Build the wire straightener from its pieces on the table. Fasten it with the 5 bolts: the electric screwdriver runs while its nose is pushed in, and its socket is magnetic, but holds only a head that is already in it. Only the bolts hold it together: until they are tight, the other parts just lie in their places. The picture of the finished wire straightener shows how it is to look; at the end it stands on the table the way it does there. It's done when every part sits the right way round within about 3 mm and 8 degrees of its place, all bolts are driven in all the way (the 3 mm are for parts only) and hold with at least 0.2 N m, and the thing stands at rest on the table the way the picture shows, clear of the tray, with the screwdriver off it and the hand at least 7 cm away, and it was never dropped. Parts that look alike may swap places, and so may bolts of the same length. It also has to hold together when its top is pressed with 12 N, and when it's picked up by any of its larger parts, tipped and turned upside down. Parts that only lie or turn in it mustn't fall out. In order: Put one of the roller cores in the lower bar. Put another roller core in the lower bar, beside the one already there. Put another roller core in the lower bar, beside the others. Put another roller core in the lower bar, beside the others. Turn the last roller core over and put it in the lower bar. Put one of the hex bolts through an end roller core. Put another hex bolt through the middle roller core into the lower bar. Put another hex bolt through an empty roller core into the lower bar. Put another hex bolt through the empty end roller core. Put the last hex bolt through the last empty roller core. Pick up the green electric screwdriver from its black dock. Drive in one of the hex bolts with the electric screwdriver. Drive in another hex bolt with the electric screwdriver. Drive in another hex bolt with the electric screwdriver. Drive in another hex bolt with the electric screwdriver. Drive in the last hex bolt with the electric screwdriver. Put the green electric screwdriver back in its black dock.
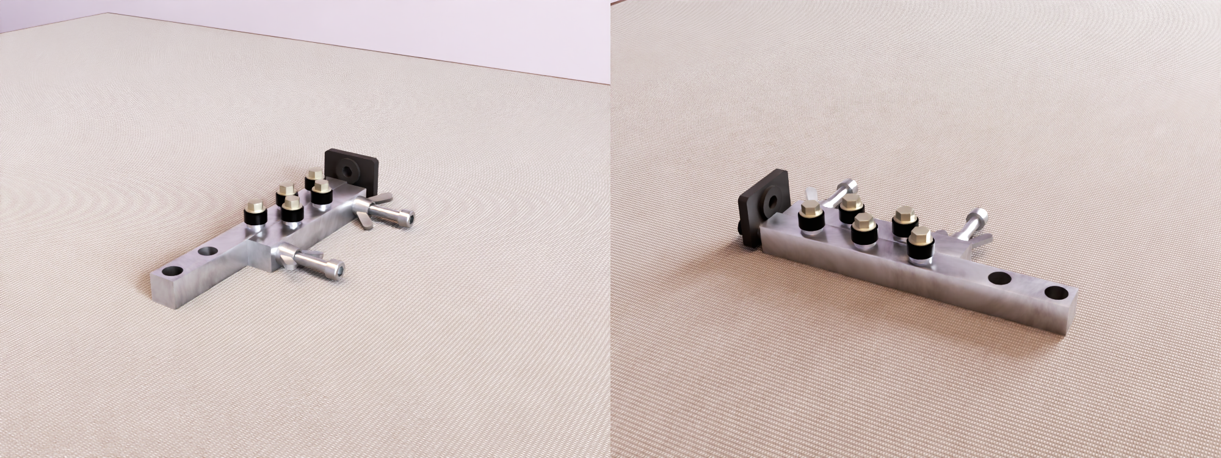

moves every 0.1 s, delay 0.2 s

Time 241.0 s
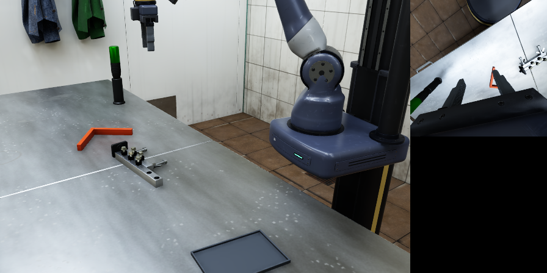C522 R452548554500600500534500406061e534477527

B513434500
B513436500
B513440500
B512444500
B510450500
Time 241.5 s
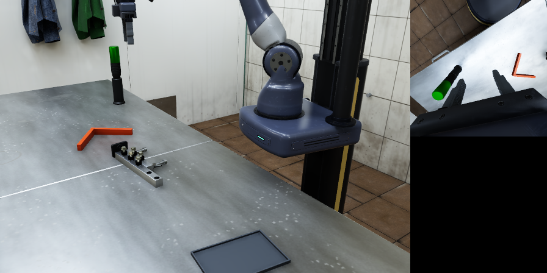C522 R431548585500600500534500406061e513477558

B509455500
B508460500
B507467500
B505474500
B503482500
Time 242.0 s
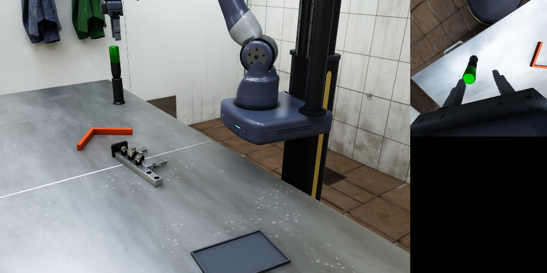C522 R417548606500600500534500406061e498477581

B502489500
hold
hold
hold
R501499500
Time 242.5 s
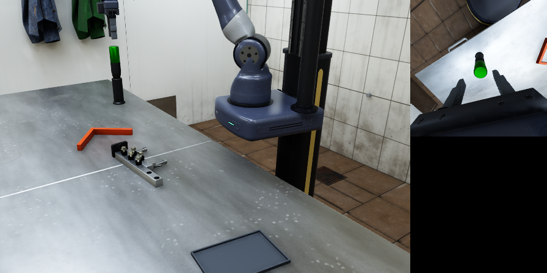C522 R413548612500600500534500406061e493477588

hold
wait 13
R501500500500500500488
R501506499
R501514498
R501524498
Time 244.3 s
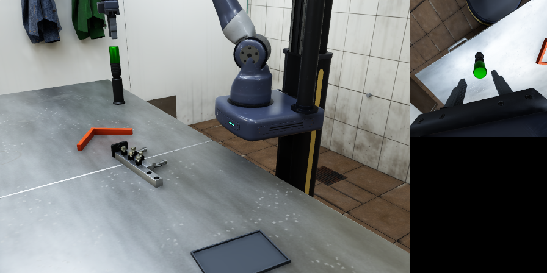C522 R413548612500600500534500406052e493477588

R501533498500501500500
R501537499
R501536500
R501529501
R501523500
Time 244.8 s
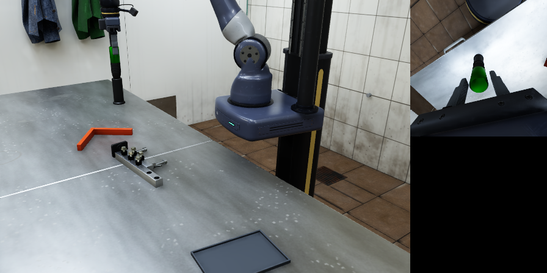C522 R413564611501600500533500406049e491479588

R500516500
R501512500
R501508500
R501505500
R500503500
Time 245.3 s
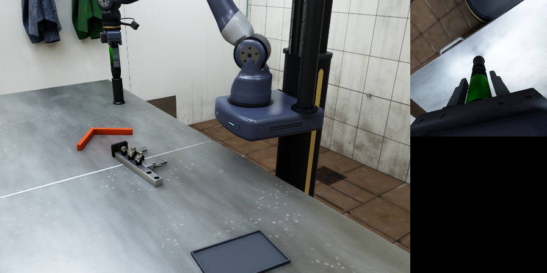C522 R413575611501600500534500406049e487481590

R500503500
hold
hold
R501499500500500500460
R501499500500500500460
R501499500500500500460
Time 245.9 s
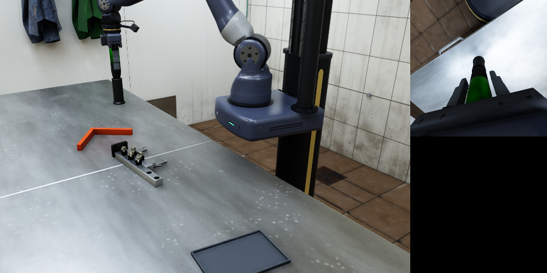C522 R413576611501600500534500406049e486482590

R501499500500500500460
hold
hold
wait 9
R501491500
R501481500
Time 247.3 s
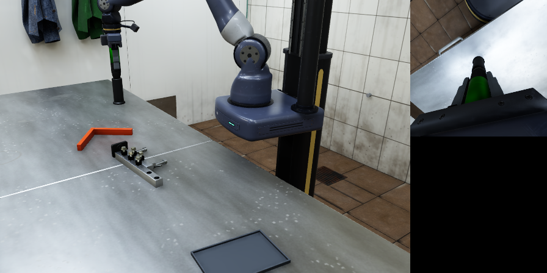C522 R413576611501600500534499406036e486482590

R500466500
R500455499
R501449498
R502450494500499500500
R505459479500498500500
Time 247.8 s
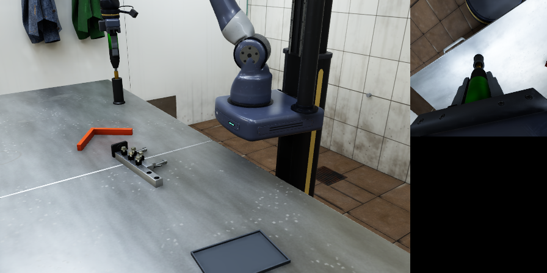C522 R413561611501600500534500406036e490479589

R509473461500496500500
R512484451500495500500
R513489448499495500500
R513493449499495500500
R513494448500494500500
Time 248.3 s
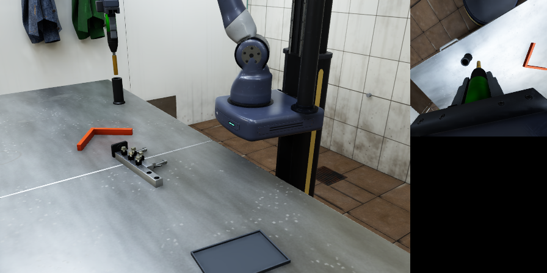C522 R417545594501600500539500408036e498473582

R513495449500493500500
R513497449499493500500
R513498448499493500500
R513499448500492500500
R513500449500492500500
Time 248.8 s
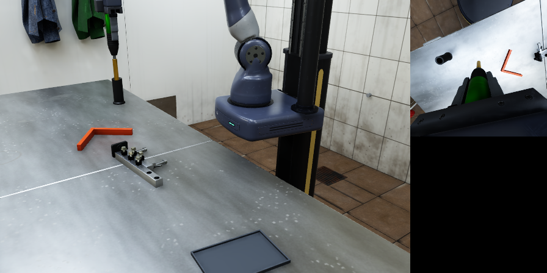C522 R424543566501600500550500413036e506470573

R513501449499492500500
R512501450499493500500
R512502449500493500500
R512503449500492500500
R512504449499492500500
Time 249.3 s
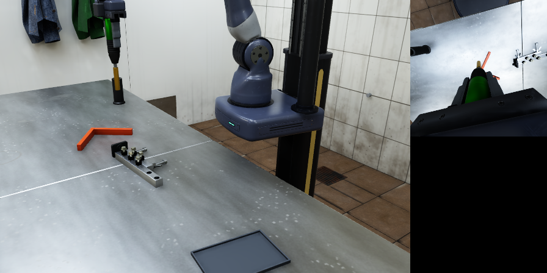C522 R430544538501600500562500421036e509469565

R513506450499493500500
R513508450499493500500
R512510449499493500500
R512512450500494500500
R512513455500495500500
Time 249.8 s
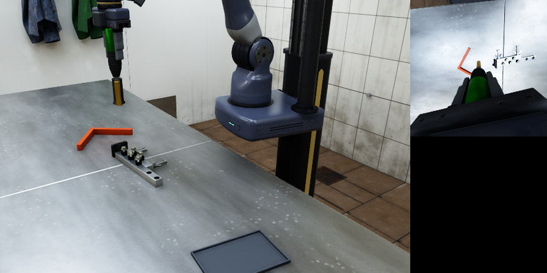C522 R437548510500600500572500431036e507471555

R511515459499496500500
R508515469499497500500
R505514479499497500500
R504512488
R503510493500499500500
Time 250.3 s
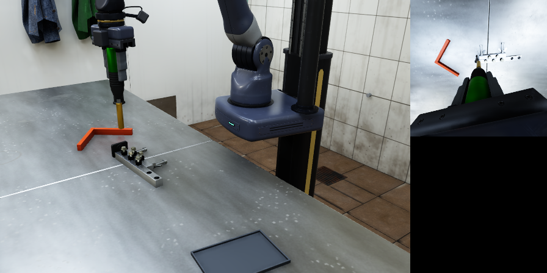C522 R442557488501600501578500437036e503477543

R501507497
R500504499
R501502501
R501502501
hold
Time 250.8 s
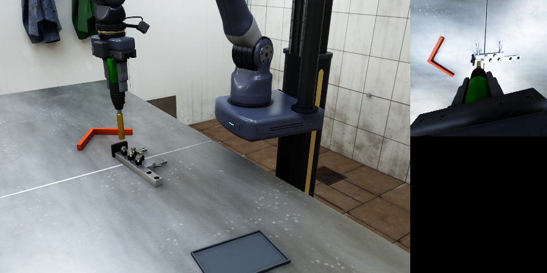C522 R443562485501600500578500438036e502479540

hold
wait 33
R501499500
R502499498
R503500496
R503501494
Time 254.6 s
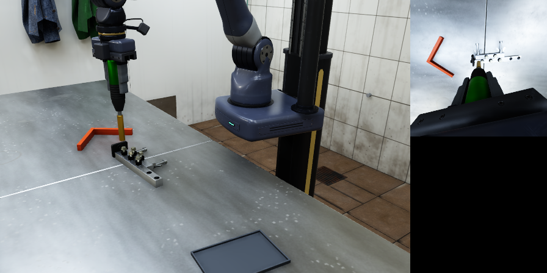C522 R443563485501600500578500438036e502479540

R503501495
R502501497
R502500498
R501500499
hold
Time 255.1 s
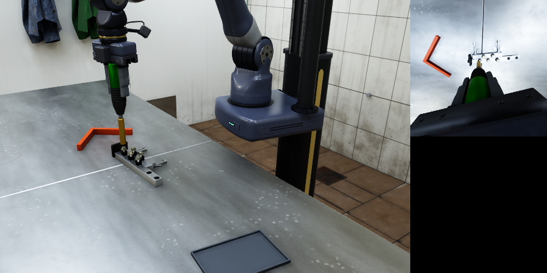C522 R444565482501600501578500438036e501480538

hold
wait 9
R501499501
R501500501
hold
R501499501
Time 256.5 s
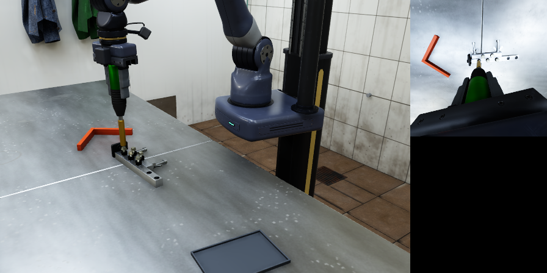C522 R444565481501600500578500438036e501480538

R501499501
R501500501
hold
R501499501
R500499501
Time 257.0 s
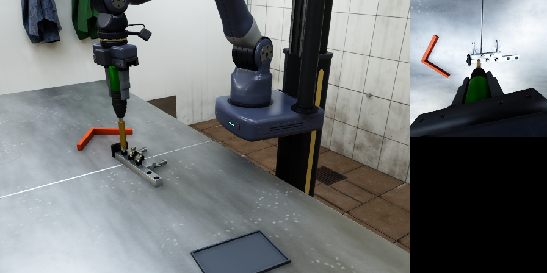C522 R444566481501600500578500438036e501480537

R500500501
hold
R501500501
hold
hold
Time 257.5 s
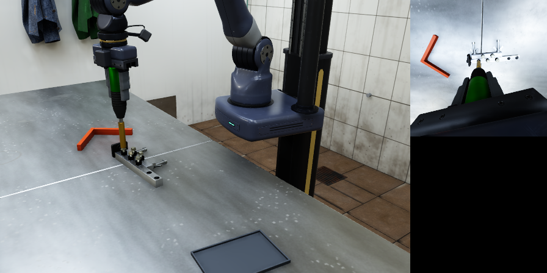C522 R444567481500600501578500438036e501481537

R501499501
hold
hold
hold
hold
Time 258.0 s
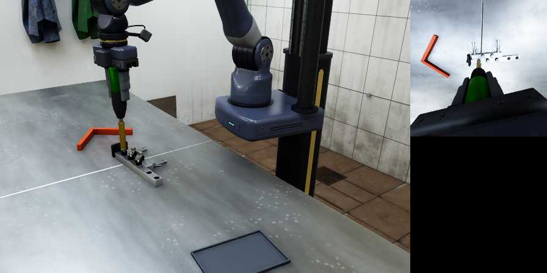C522 R444567481500600501578500438036e501480537

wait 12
R501498501
R501496502
R499494502500497500500
R497493503500487501500
R495494504500478501500
R494495504500474500500
